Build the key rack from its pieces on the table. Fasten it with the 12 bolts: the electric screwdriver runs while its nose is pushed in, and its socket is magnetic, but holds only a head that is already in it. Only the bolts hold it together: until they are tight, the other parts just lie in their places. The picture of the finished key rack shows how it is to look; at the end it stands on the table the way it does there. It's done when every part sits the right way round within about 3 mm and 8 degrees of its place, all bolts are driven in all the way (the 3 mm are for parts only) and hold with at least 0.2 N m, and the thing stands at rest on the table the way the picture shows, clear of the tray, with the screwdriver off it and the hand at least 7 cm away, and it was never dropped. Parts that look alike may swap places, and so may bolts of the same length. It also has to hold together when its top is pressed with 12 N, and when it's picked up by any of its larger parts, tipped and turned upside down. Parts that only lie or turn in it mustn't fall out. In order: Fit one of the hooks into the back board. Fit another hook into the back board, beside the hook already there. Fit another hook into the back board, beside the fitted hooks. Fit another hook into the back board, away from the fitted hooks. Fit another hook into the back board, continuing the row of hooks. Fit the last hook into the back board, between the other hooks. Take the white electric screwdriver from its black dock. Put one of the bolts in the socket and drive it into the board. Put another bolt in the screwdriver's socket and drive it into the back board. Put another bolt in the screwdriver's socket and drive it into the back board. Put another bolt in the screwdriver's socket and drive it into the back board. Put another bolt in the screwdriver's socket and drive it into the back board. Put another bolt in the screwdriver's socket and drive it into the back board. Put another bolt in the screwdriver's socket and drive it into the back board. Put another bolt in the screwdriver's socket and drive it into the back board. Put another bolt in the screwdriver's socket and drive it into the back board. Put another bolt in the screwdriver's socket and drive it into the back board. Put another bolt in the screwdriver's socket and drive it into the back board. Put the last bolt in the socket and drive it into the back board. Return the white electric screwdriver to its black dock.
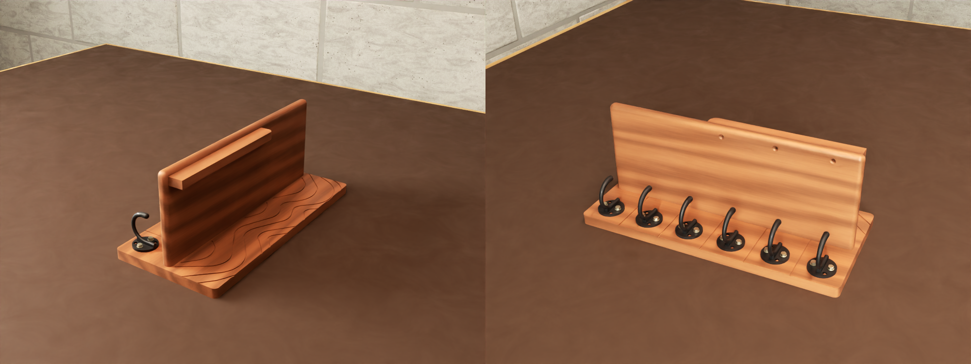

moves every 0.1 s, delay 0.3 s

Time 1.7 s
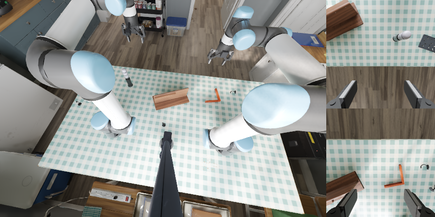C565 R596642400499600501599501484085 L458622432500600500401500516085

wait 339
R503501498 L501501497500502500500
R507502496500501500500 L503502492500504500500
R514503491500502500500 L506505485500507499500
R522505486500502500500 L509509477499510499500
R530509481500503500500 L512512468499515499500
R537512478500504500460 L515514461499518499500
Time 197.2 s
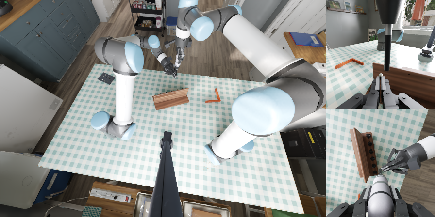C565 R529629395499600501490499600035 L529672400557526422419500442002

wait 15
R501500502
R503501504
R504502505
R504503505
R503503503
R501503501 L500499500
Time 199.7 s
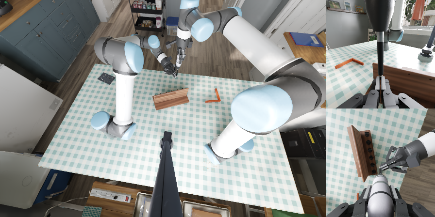C565 R531631397499600501490499600035 L529671400556526422419500442002

R499500500
R499500498
R501501498
R502501499
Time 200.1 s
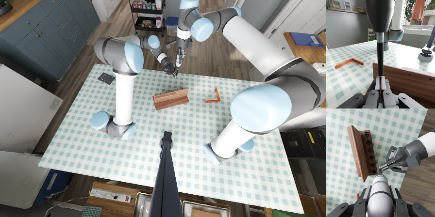C565 R531631398499600500490500600035 L528672400556526422419500442002

hold
R500501501
R500501501500506499500
R500502500500514500500
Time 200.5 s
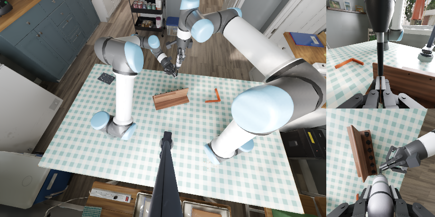C565 R531631397499600501490499600035 L529672400556526422419500442002

R500501500500518500500
R500501500500520500500
R500501500500520500500
R500501500500519500500
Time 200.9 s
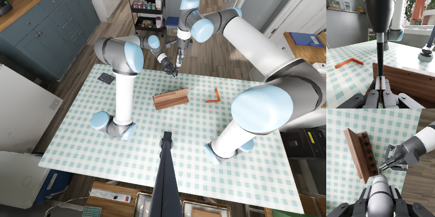C565 R531631397499600501503499600035 L529672400556526422419500442002

R500501500500519499500
R500501499500519499500
R500501499500519500500
R500501500500519500500
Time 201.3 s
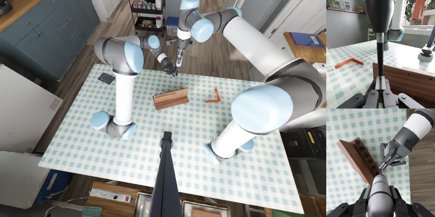C565 R531631397499600501532500595035 L529672400556526422419500442001

R500501500500519500500
R500501500500519500500
R499501500500520499500
R499501500500519499500
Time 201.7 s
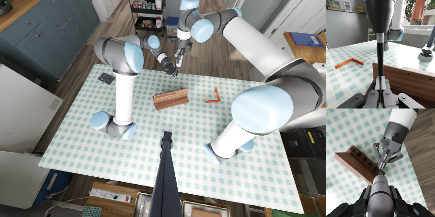C565 R531631397499600501558500582035 L529672400556526422419500442002

R500501500500512500500
R500501500500505500500
R500501500500501500500
hold
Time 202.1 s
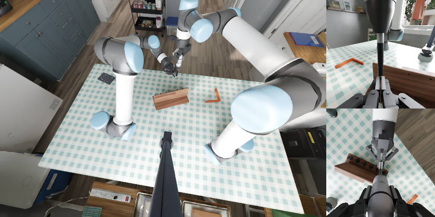C565 R531631397500600501578500563035 L529672400556526422419500442002

R500501500
hold
R500500501
hold
R499500501
R498500500
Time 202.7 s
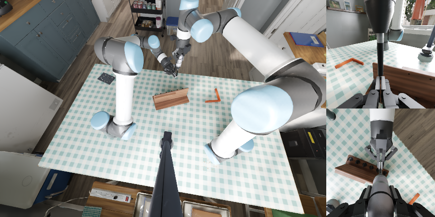C565 R531631397499600501579500561035 L529672400556526422419500442002

R498500499
R500500498
R502500499
R502500500
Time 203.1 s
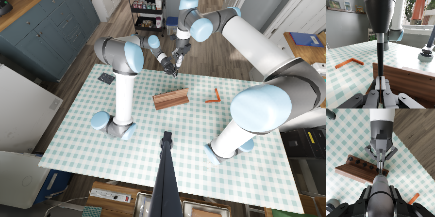C565 R531631397500600500579500561035 L528672400556526422419500442002

R501500501
R499501501500499500500
R499501501500493500500
R499501500500485500500
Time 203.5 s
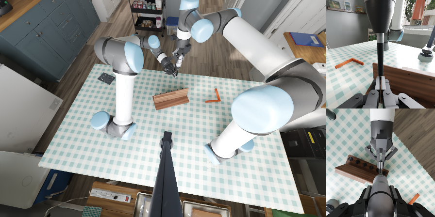C565 R531631397499600501579500561035 L529672400556526422419500442002

R500501500500481500500
R500501500500481500500
R500501501500481500500
R500501501500481500500
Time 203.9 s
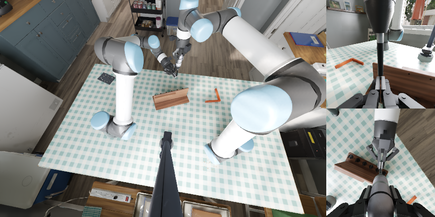C565 R531631397500600500572500569035 L528672400556526422419500442002

R500501500500481500500
R500501500500481501500
R500500500500481500500
R500500500500481500500
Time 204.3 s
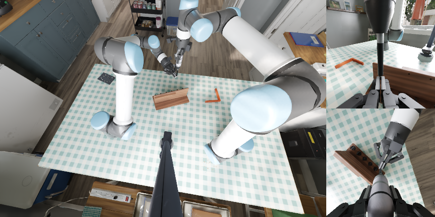C565 R531631397500600500549500587035 L529672400556526422419500442002

R500500500500481500500
R500501501500481500500
R500501501500482500500
R500501500500482500500
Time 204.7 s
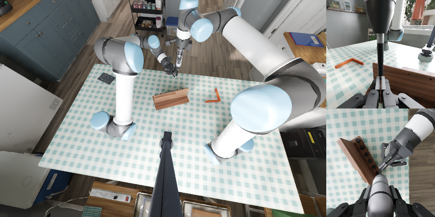C565 R531631397499600500522500598035 L529672400556526422419500442002

R500501500501488500500
hold
hold
hold
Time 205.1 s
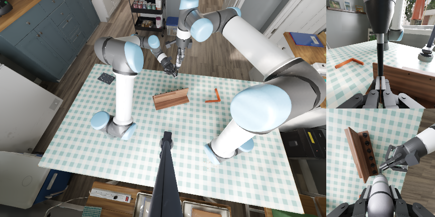C565 R531632398499600500494500600035 L529672400556526422419500442002

L500499500
hold
R501499500
R502499500
R501499501
R500499502
R498499501
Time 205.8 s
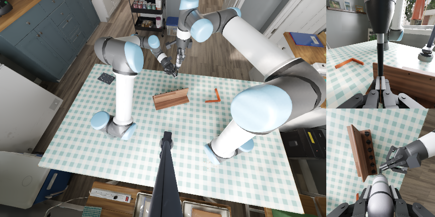C565 R531631397499600501490499599035 L529672400557526422419500441002

R498499500
R499500498
R500500498
R500500499
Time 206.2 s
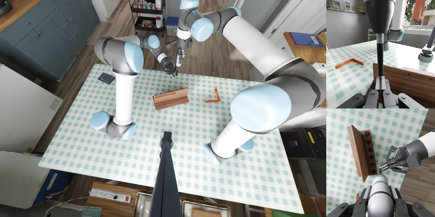C565 R531631398499600500490500599035 L529671400557526422419500441002

R500501501499502501500
R500501501499509501500
R500501500500516500500
R500500499500518500500
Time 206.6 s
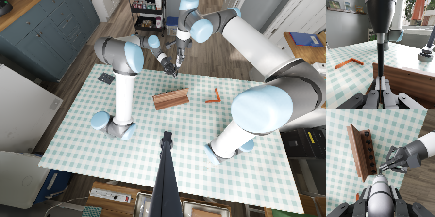C565 R531631397500600501490499599035 L528671400556526422419500442002

R500500500500519500500
R500500500500519500500
R500499500500519500500
R500499500500519500500
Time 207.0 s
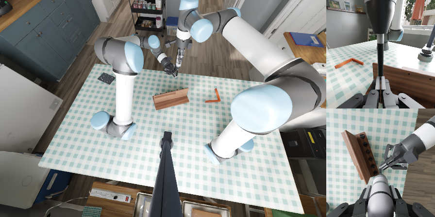C565 R531632397499600501509500600035 L529671400556526422419500442002

R500499500500519500500
R500499500500519500500
R500499500500519500500
R500499500500518500500
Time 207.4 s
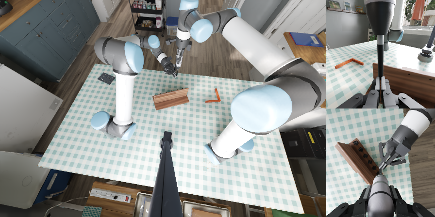C565 R531632397500600500538500593035 L529671400556526422419500442002

R500499500500518500500
R500499499501519500500
R500499499501518500500
R500499500500510500500
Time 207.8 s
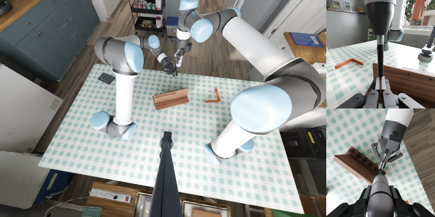C565 R531632397500600500563500578035 L529671400556526422419500442002

hold
hold
hold
hold
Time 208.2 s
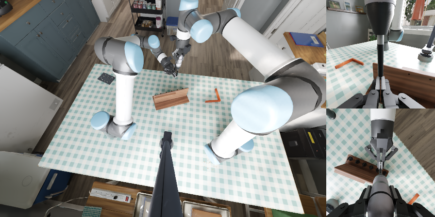C565 R531632397500600501579500561035 L529671400556526422419500442002

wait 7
L500500500500500500514
L500500500500500500504
hold
hold
hold
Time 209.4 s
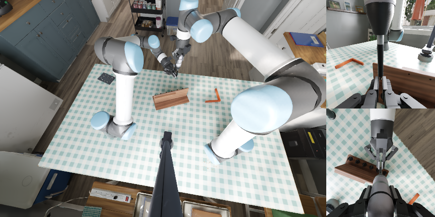C565 R531632397500600501579500561035 L529671400557526422419500442017

R501498499 L498500502
R503499498 L494499505500500501500
R508503497 L487498508501500502500
R514509495 L479497510503500503500
R520517493 L470496511505499505500
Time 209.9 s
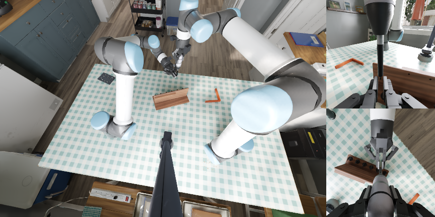C565 R531632397500600501579500561035 L528671400556526422419500442010

R525525492 L463494511506499507500
R528533490 L455493510508499509500
R528536489 L451495508509500510500
R525536489 L449498507509499511500
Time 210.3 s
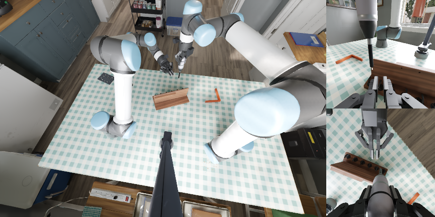C565 R537636395500600501579500561035 L519670404556532423419499441010

R521534492 L446501508510499512503
R514530494 L444502510510499512500
R508525496 L445503511510499511496
R502519497 L445506511510499511500
